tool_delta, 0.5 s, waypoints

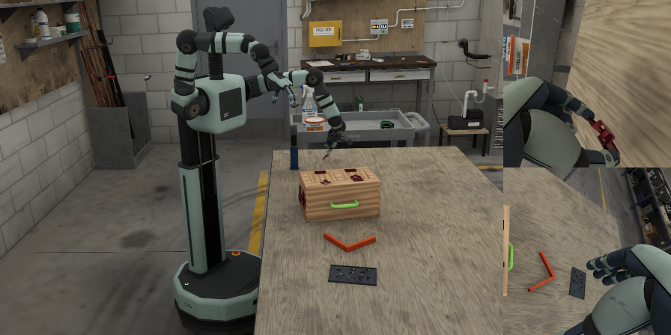R 101 419 1818, 0 100 0, 77 0 -64, 81, tips 13 -10 103, 18 89 104, 3 89 105, -11 90 102. L 353 841 2461, -38 92 8, -21 0 -98, 24, tips 13 -14 105, 13 -64 105, 5 -37 58, -9 -34 52. Base. Camera 892, -2 34 94, 100 5 0

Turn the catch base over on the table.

R500500500t500500500 L498500500497543483486t500496500i500504499m500500500r500500501 B500500500
